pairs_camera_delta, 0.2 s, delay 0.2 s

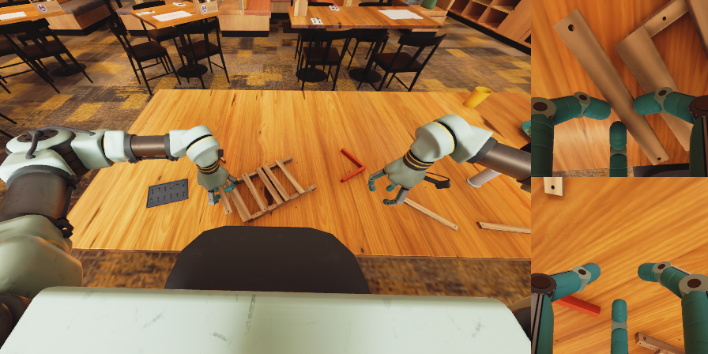R 388 50 583, 0 59 81, -88 39 -28, 45, tips 0 -31 147, 26 15 147, -26 15 147. L -160 59 626, 0 59 81, 92 -32 23, 23, tips 0 24 133, 14 -10 131, -14 -10 131. Base. Camera 592, 0 -59 -81

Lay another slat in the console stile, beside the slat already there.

R: position x=+1 y=+0 z=+0 grip=+1 thumb thumb_x=+0 thumb_y=+0 thumb_z=+0 index index_x=+1 index_y=+0 index_z=+0 middle middle_x=+0 middle_y=+0 middle_z=+0 | L: position x=+81 y=+0 z=+5 rotation rx=+0.3 ry=-3.2 rz=-4.2 grip=-15 thumb thumb_x=+0 thumb_y=-4 thumb_z=-2 index index_x=+0 index_y=+3 index_z=-1 middle middle_x=+1 middle_y=+3 middle_z=-2
